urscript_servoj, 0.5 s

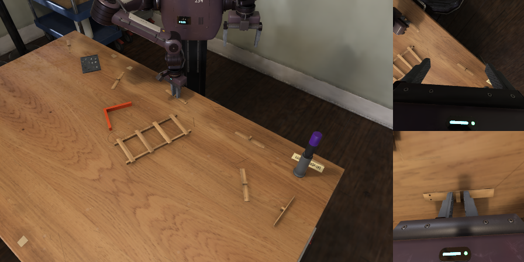R joints 107 21 -122 124 -60 -1 49, 336 -67 17, 1 0 -100, -65 -76 0, 20. L joints -12 146 43 114 -75 56 151, 395 204 342, 0 0 -100, 0 100 0, 110. Torso joints 630. Base. Camera 1413 61 964, -66 -2 -75, -3 100 1
servoj([1.8651, 0.3619, -2.1225, 2.1558, -1.0559, -0.0116, 0.8494]) # right
rq_move(209) # right
servoj([-0.2170, 2.5566, 0.7463, 1.9933, -1.3095, 0.9732, 2.6373]) # left
rq_move(0) # left
set_torso([0.630])
set_base([0.000, 0.000, 0.0000])

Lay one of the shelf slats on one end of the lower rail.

servoj([1.8692, 0.3645, -2.1196, 2.1589, -1.0586, -0.0081, 0.8501]) # right
rq_move(255) # right
set_base([0.000, 0.000, 0.0002])
